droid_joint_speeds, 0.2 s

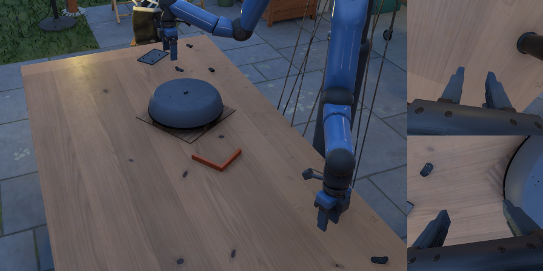R joints 30 17 98 0 -115 -30, 464 -438 931, 0 0 -100, 0 100 0, 94. L joints 57 17 81 0 -98 48, 329 598 840, 0 0 -100, -97 -26 1, 39. Torso joints 729. Base. Camera 1007 1371 1855, -29 -75 -59, -93 36 -1

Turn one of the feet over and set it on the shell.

[0.00, 0.00, 0.00, 0.00, 0.00, 0.00, 0.00, 0.46, 0.24, -0.48, 0.02, 0.23, 0.65, 0.59, 0.000, 0.000, 0.000, 0.00]
